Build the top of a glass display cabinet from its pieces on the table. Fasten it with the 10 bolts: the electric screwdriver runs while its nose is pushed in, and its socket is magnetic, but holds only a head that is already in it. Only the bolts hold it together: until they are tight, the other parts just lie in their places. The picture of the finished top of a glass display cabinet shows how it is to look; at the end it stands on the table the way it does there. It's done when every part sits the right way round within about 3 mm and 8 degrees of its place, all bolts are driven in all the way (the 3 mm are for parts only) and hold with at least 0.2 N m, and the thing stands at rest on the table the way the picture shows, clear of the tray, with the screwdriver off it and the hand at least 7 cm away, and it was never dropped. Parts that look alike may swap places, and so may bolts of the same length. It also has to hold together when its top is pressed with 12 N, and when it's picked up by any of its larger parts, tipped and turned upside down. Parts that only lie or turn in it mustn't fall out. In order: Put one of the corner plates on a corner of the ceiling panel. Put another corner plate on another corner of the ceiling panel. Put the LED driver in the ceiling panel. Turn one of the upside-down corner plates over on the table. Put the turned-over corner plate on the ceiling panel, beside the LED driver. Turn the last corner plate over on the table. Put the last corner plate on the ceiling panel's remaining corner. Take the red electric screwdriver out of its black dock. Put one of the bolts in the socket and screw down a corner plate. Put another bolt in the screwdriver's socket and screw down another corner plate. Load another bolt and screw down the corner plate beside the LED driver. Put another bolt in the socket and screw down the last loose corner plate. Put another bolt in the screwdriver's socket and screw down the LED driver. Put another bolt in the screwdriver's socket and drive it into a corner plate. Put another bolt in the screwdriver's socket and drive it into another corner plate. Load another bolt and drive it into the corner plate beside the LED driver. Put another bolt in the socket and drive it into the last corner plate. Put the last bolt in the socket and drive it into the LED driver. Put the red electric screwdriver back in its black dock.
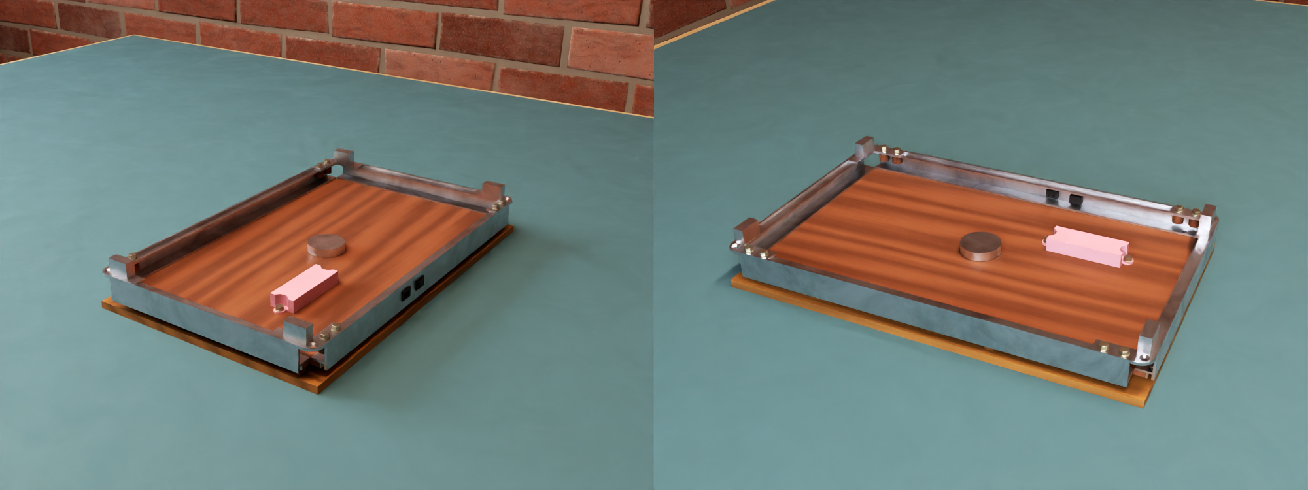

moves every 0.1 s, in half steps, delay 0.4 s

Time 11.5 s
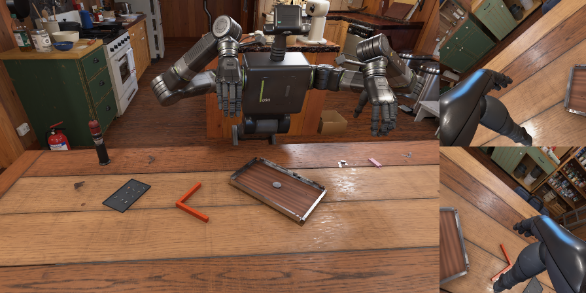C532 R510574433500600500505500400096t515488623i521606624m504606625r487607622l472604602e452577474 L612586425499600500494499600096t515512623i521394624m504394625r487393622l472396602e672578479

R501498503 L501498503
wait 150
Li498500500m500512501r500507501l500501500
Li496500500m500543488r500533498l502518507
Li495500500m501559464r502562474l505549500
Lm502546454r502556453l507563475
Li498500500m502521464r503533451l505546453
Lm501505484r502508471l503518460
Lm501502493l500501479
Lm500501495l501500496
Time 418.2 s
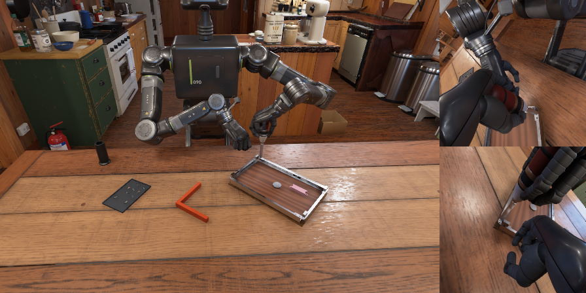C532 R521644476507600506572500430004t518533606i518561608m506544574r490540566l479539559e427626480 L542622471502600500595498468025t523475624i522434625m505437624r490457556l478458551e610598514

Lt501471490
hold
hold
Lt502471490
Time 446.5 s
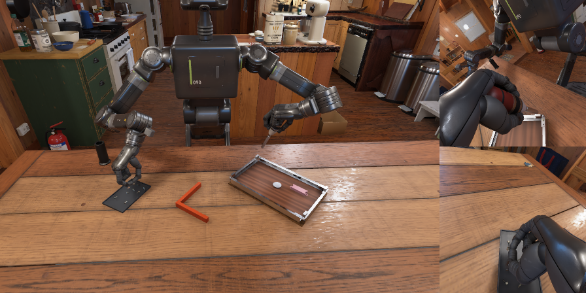C532 R424644421526593475430501429000t518539606i519551608m506545563r490543556l478542551e377622505 L551610464475594524591531471026t515476624i524435625m506435625r490456556l478458551e608599509

R519484507491468482500 L437470483497478505500
R519484507492468480500 L416472475495472506500
R520486505494466480500 L407474473494470508500
R519486502494466480500 L403474471494470508500
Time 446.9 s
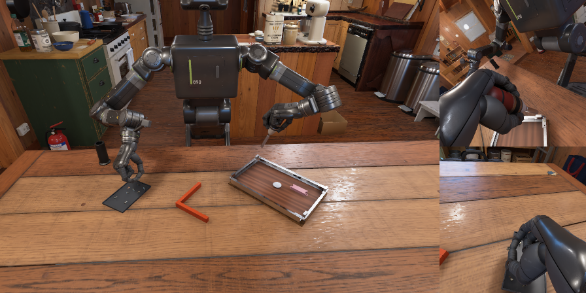C532 R429640422544587476451501413000t518539606i519551608m506545563r490543556l478542551e368617513 L549608463475594524591531473026t515476624i524435625m506435625r490456556l478458551e607598508

R519486502495466478500 L400476472496470509500
R518488504497466479500 L399476474496468509500
R520488505497466479500 L401474475494468508500t502470489
R521486503496468480500e491480487 L401474475492468507500
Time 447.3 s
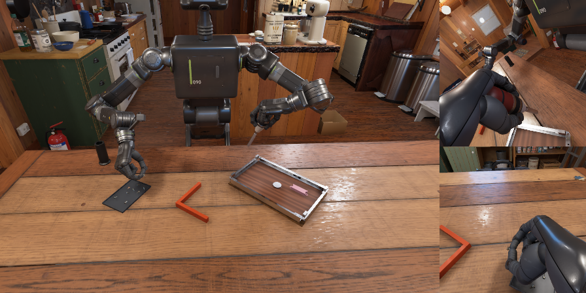C532 R433638423557580482469501405000t518539606i520551608m506545563r490543556l478542551e365613516 L535604458468593517593534487026t515476624i523435625m506435625r490456556l478458551e604600505

R521486503499468479500 L404476474492470507500e469502463
R521486503501468480500 L404476474492470507500
R523486502503466479500 L407474473492470507500
R525486503503466479500 L407474473492468507500
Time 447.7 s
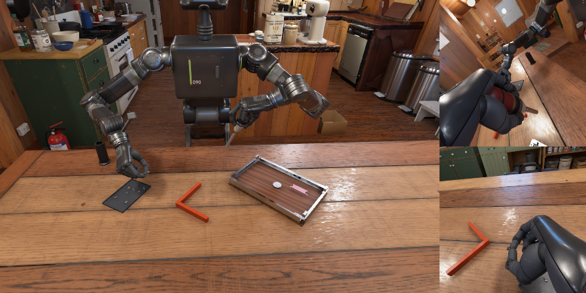C532 R438635424571571496493502400000t518539606i520551608m506545563r490543556l478542551e361608515 L515600452461592507592539505026t515476624i523435625m506435625r490456556l478458551e599603499

R525484503505466480500 L406472475490468506500
R524484505505468480500 L406474475491470505500
R522486504505468480500t503516489 L409472476491472505500
R521486503504470482500 L420480477493474505500
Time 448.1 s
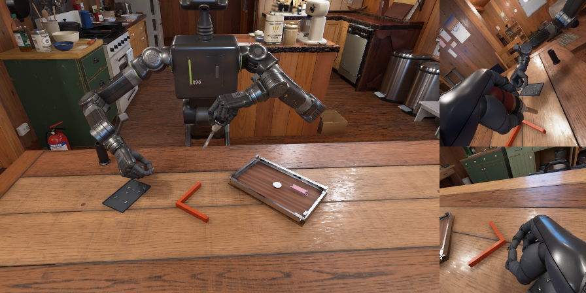C532 R442633425579561513515501401000t518539606i520551608m506545563r490543556l478542551e363609511 L496596446457590495588543522026t515476624i523435625m506434625r490456556l478458551e591603490

R521486503505472485500 L431488482493478505500
R518488504503478488500t503516490 L450504485496484503500
R514492502504482491500 L466518488497492501500
R510494503503488495500 L482522491
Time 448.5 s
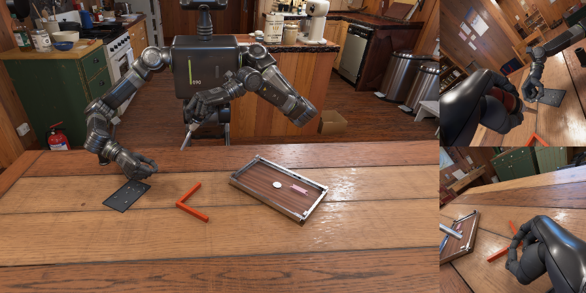C532 R447630426581547535539501408000t518539606i520551608m506545563r490543556l478542551e372615503 L475591439457588480580547538026t515476624i523435625m506434625r490456556l478458551e575603478

R508494502502494496500
L499500502t502470489
R501498503
hold
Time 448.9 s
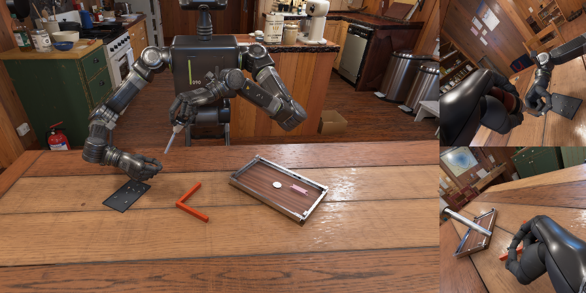C532 R450628427578539548552500415000t518539606i520551608m506545563r490543556l478542551e377617498 L465593436458587475575549544026t515476624i523435625m506434625r490456556l478458551e568605476

hold
hold
Li499512497
hold
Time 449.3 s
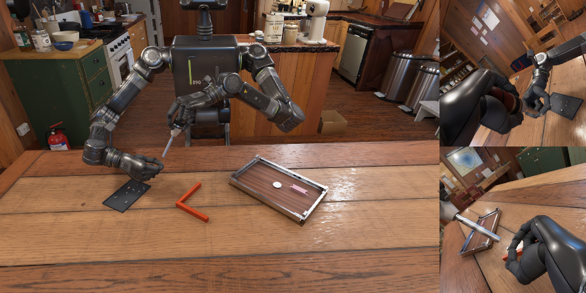C532 R450628427578538549554500416000t518539606i520551608m506545563r490543556l478542551e377617497 L464594435458587474575549544026t515476624i523435625m506434625r490456556l478458551e567606476

hold
Lt501470489
hold
hold
Lt502470489
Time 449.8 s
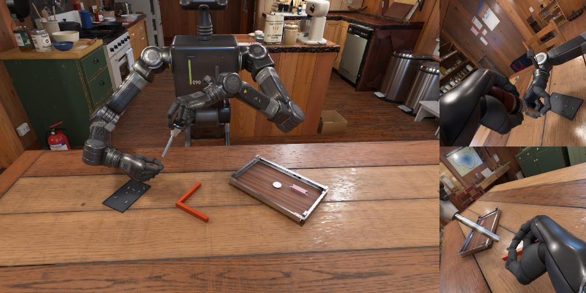C532 R450628427578538549553500415000t518539606i520551608m506545563r490543556l478542551e377617497 L464594435458587474575550544026t515476624i524435625m506434625r490456556l478458551e567606476

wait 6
Li498512496
hold
hold
hold
L501500503
L499510502
L496518503
L496520505
L497514505
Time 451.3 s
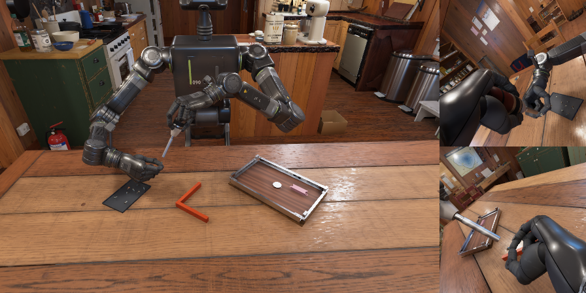C532 R450628427578538549553500415000t518539606i520551608m506545563r490543556l478542551e377617497 L464594435458587474575550544026t514476624i524435625m506434625r490456556l478458551e567606476

R502496501 L500506504
hold
hold
hold
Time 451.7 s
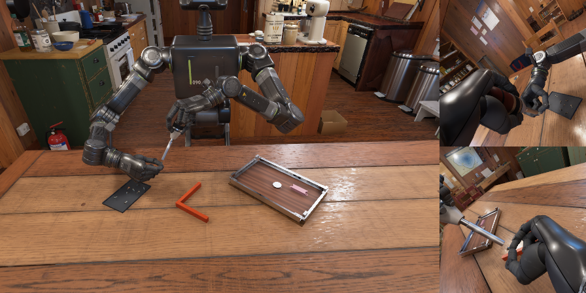C532 R450628427578538549553500415000t518539606i520551608m506545563r490543556l478542551e377617497 L464597435458587474575550544026t514476624i524435625m506434625r490456556l478458551e567608477

R501496503
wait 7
Lt503470489
hold
hold
hold
hold
hold
hold
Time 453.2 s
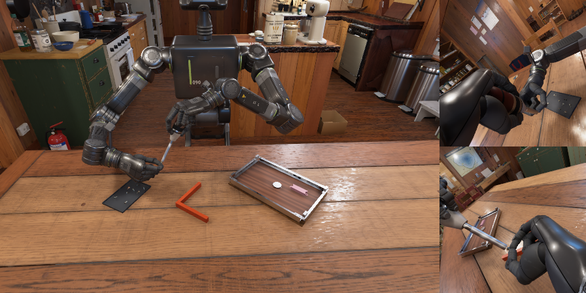C532 R450628427578538549553500415000t518539606i520551608m506545563r490543556l478542551e377617497 L463599435458587474575550544026t514476624i524435625m506434625r490456556l478458551e567608478

Rt504516490
L501496503
L499496502
L497496501
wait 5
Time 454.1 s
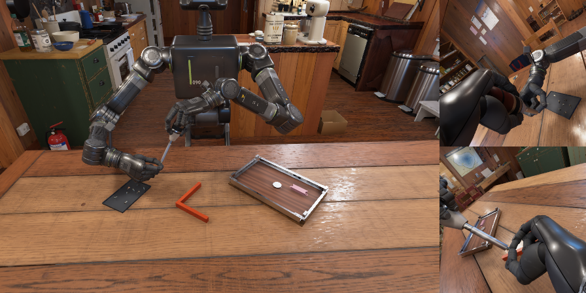C532 R450628427578538549553500415000t518539606i520551608m506545563r490543556l478542551e377617497 L463599435458587474575550544026t514476624i524435625m506434625r490456556l478458551e566608477

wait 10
Ri503485489
hold
hold
Rt504516489
hold
hold
L502498501
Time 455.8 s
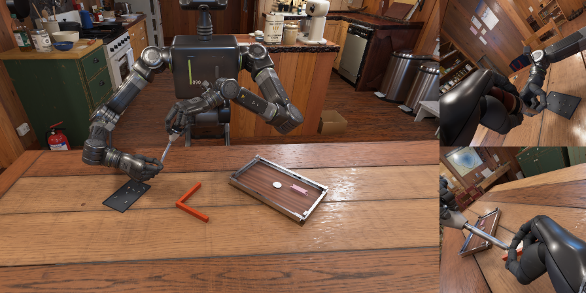C532 R450628427578538549553500415000t518539606i519551608m506545563r490543556l478542551e377617497 L463599435458587474575550544026t514476624i524435625m506434625r490456556l478458551e566608477

L500500500
L500500500
L500500500
L499500502m500510497
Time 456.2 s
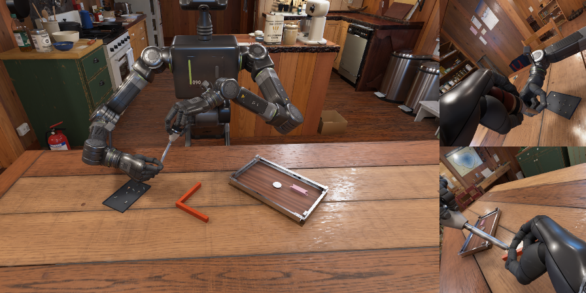C532 R450628427578538549553500415000t518539606i519551608m506545563r490543556l478542551e377617497 L463599435458587474575550544026t514476624i524435625m506434625r490456556l478458551e566608477

L498500504
L499498502
L500498500
L501498498
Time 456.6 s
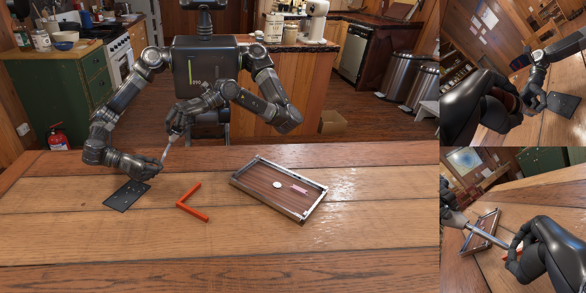C532 R450628427578538549553500415000t518539606i519551608m506545563r490543556l478542551e377617497 L462599435458587474575550544026t514476624i524435625m506435625r490456556l478458551e566609477

L503500499
L506500501
Lt502470489
L505500504
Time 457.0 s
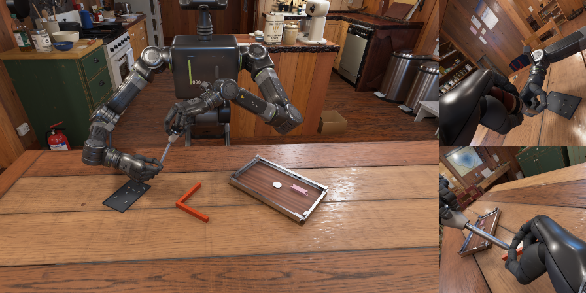C532 R450628427578538549553500415000t518539606i519551608m506545563r490543556l478542551e377617497 L462599435458587474575549544026t514476624i524435625m506435625r490456556l478458551e566608477

L501502507
L499500506
L498498504
hold
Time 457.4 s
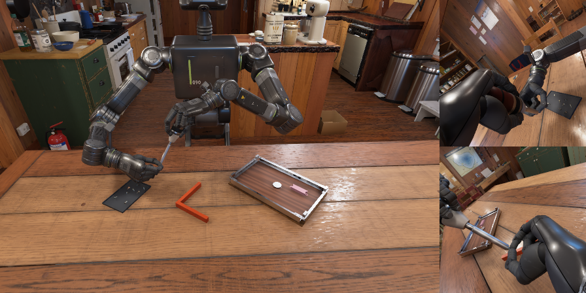C532 R450628427578538549553500415000t518539606i519551608m506545563r490543556l478542551e377617497 L463599434458587475575550544026t515476624i524435625m506435625r490456556l478458551e566609477

L500498500498502499500
L500498500493514497500
L502498501486528491500
L502498501481534489500
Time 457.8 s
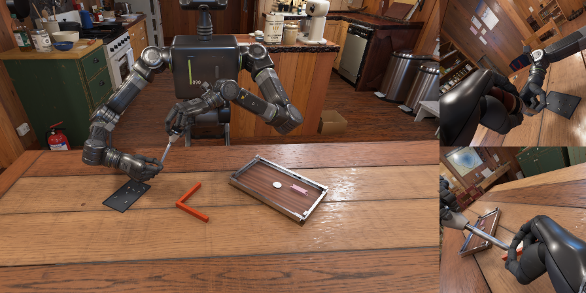C532 R450628427578538549553500415000t518539606i519551608m506545563r490543556l478542551e377617497 L462599435458587474575550544026t514476624i524435625m506435625r490456556l478458551e566609478

L501498503481536489500
L501496503481536489500
L501496503481538489500
L501498503481538489500
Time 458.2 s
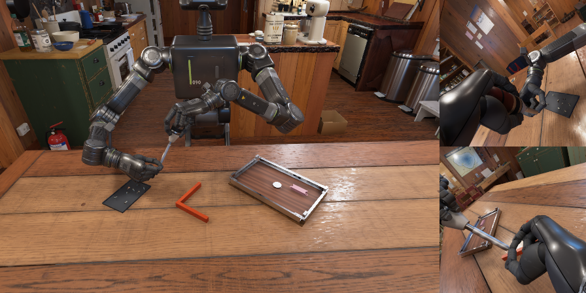C532 R450628427578538549553500415000t518539606i519551608m506545563r490543556l478542551e377617497 L462599435458587474580549535026t514476624i524435625m506435625r490456556l478458551e568607477

Rt503516489 L501498503481536489500
L501498503481536489500m500510496
L501498503479536488500
L501498503481536489500
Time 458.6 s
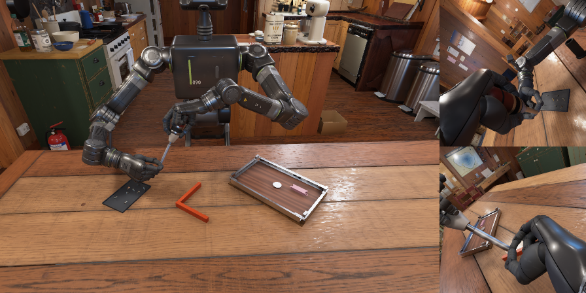C532 R450628427578538549553500415000t518539606i519551608m506545563r490543556l478542551e377617497 L462599435459587473589545507026t514476624i524435625m506435625r490456556l478458551e569601474

L501498503481536489500
L501498503481536489500
L501498503479536488500
L501498503479538488500
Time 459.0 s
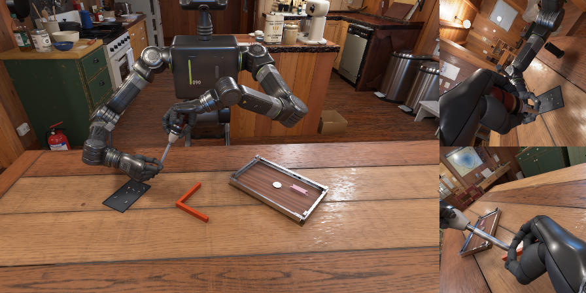C532 R450628427578538549553500415000t518539606i519551608m506545563r490543556l478542551e377617497 L462600435459587472590535476026t514476624i524435625m506435625r490456556l478458551e566597471

L501498503481536489500
L501498503481536489500
L501498503481534489500
L501498503488522492500
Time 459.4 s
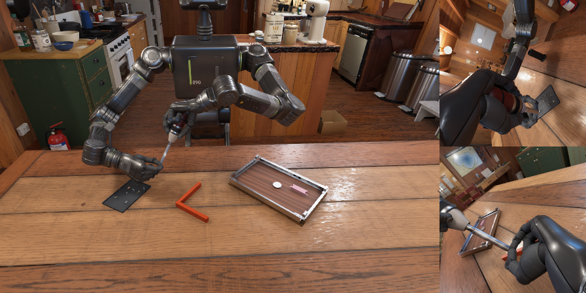C532 R450628427578538549553500415000t518539606i519551608m506545563r490543556l478542551e377617497 L462600435459586471585525453026t515476624i524435625m506435625r490456556l478458551e563594469

L501498503495510496500
hold
hold
Le477534507
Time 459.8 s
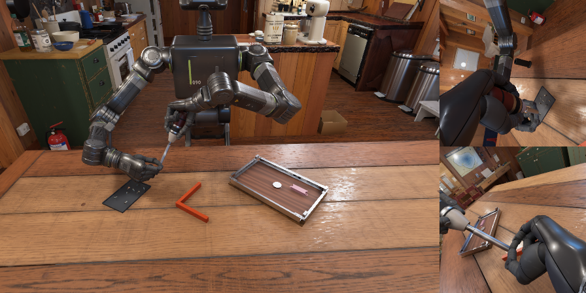C532 R450628427578538549553500415000t518539606i519551608m506545563r490543556l478542551e377617497 L462600435458586470572511431026t515476624i524435625m506435625r490456556l478458551e558590466

hold
hold
hold
Lt502470489
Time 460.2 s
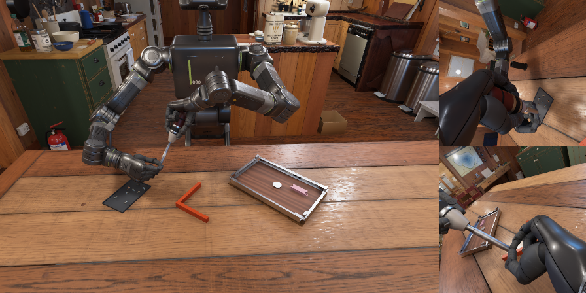C532 R450628427578538549553500415000t518539606i519550608m506545563r490543556l478542551e377617497 L462600435458586470569509428026t515476624i524435625m506435625r490456556l478458551e557589466

hold
hold
hold
hold
hold
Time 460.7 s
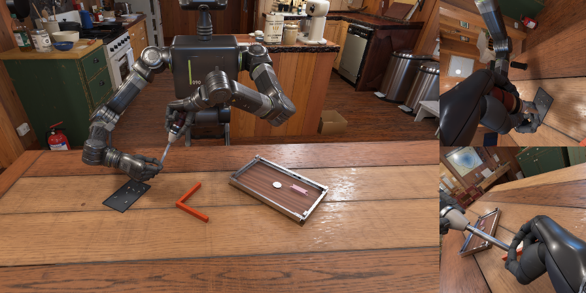C532 R450628427578538549553500415000t518539606i519550608m506545563r490543556l478542551e377617497 L462600435458586470569509428026t515476624i524435625m506435625r490456556l478458551e554594467

hold
hold
Lt501470489
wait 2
Rt503515490i503487491
R501498503t502511493i502491494
R499500502t501508495i501494496
Rt501506496i501496497
R500500500t501504497i501497498
Rt501503498i500498499
R499500502t501502498m500500501r500499501l500499501
R497502501t500502499i500499499m500500502r500499502l501499502
R496508500m500499503r500499503 Lt502470489
R495512497t499501499m500499504r500499503l501499503
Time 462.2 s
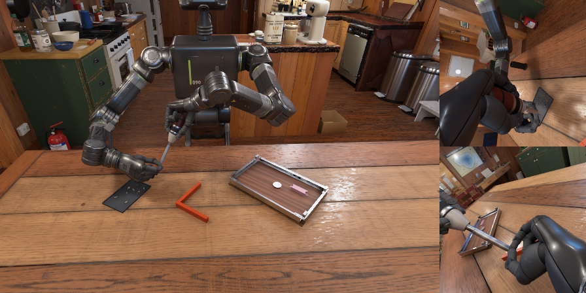C532 R450628427578538549553500415000t518539606i520551608m506545563r490543556l478542551e377617497 L462600435458586470569509428026t514476624i524435625m506434625r490456556l478458551e554594467

R493512497m500499504r500499503
R495512497l500499502
R496510498m500500503r500499502l500499502
hold
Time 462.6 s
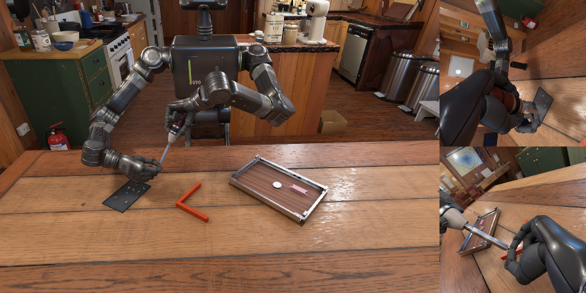C532 R449629426578538549553500415000t519539606i519551608m506544564r490542558l479541553e378617497 L462600435458586470569509428026t514476624i524435625m506434625r490456556l478458551e554594467

Rr500500502
Rl500500501
Ri500499500m500500501
hold
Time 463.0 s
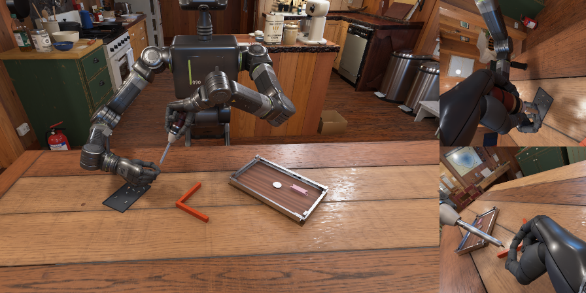C532 R448632425578538549553500415000t518539606i519551607m506543568r490541561l479540555e378618497 L462600435458586470569509428026t514475624i524435625m506434625r490456556l478458551e554594467

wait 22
Lt503470489
hold
hold
hold
hold
hold
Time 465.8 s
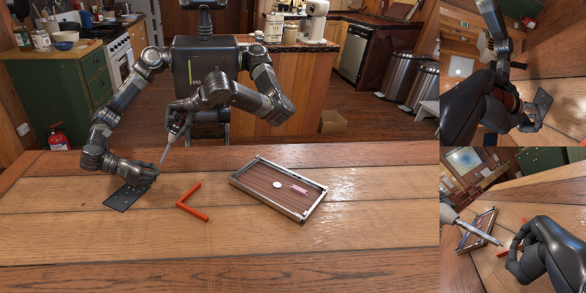C532 R447632425578538549553500415000t518539606i519550607m507543570r490541563l479539557e379618497 L462600435458586470569509428026t514475624i524435625m506434625r490456556l478458551e554594467

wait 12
Lt502470489
hold
L506496501500498500500
L521498492501490498500
R506498501499500502500m500500501 L541500484504482495500
R527498495494500508500t500499500i500503500m500500502r500499501l500500501 L560502476507474495500
R550498488490502515500t499496501i499508501r500500502l500500502 L572502470508468493500
R576500481487504523500t500494501i499510501m500500502 L580504467509464491500
R589502476485504526500i499508500m500500502r500500503l500500502e523488460 L583502466510462489500
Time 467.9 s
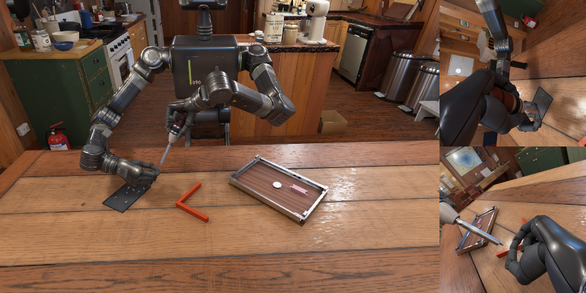C532 R447632425578538549553500415000t518539606i519550607m507543570r490541563l479539557e378618497 L463600435459586470571509430026t515475624i524435625m506434625r490456556l478458551e555594467

R599502474484504530500t500497500 L583502466510462489500
R599502474481506531500 L583500466509462491500
R601502475481506531500 L581502466509464491500
R600502472482504529500 L579504465510464494500
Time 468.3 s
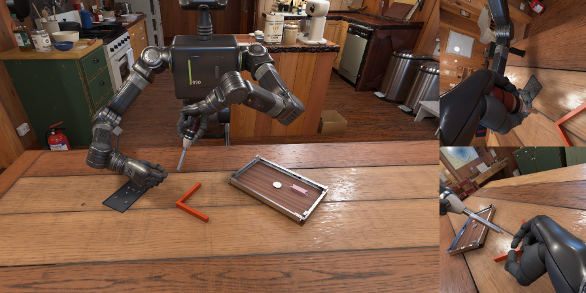C532 R455633423575548546552500415000t518536606i519557608m507543572r490541564l479539558e381618494 L477602429470590467584508446026t515476624i524435625m506434625r490456556l478458551e565594469

R601502471484504530500 L580504463512464494500
R601502469483506532500 L581504461513464495500e535486515
R601500471483506532500 L583502462513464495500
R600502472483506532500 L583502462511462496500
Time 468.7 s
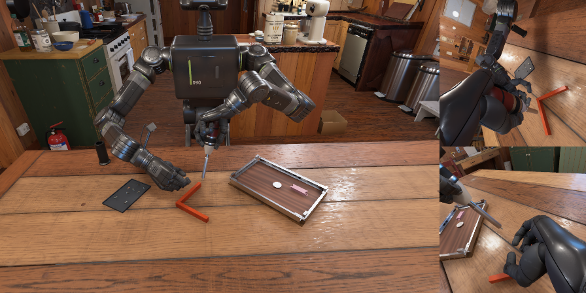C532 R475635417564567537550500413004t518533606i518561607m507543574r490541566l478539560e388615484 L493603422485593468595505470026t515475624i524435625m506434625r490456556l478458551e574592473

R602504473483504532500 L582502464511462496500
R602506473483504532500 L582502464512462497500
R601506471483506532500 L584502463512464497500
R598506472483506532500 L584504463514464498500
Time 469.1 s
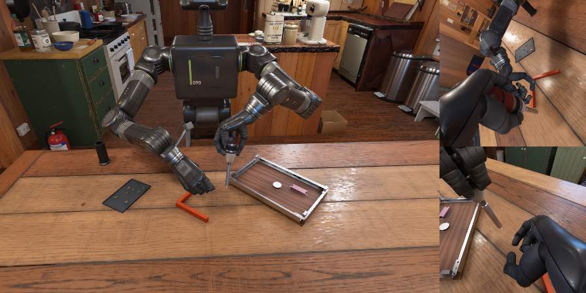C532 R494636410550582528547501412004t518533606i518561607m507543574r490541566l478539560e403610472 L510605414495596474600503495026t515475624i524435625m506434625r490456556l478458551e581590476

R595506472485506531500e629442480 L583504462513464500500
R590506474486504529500e628428488 L582504459513462502500
R578506475486504524500e621426498 L582502459510462503500
R562508481489504519500e610438511 L581500461512464503500
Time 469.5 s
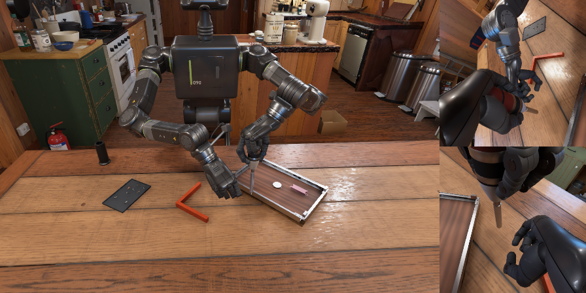C532 R514638404532593517545501411004t518533606i518561607m507543574r490541566l478539560e424604464 L527606406503598482598501521026t515475624i524435625m506434625r490456556l478458551e586588478

R536516489492502512500 L580500463513464502500
R513522495 L573502464511468501500
R498520499 L560510471509472500500
R496506503500502500500 L545512480506478501500
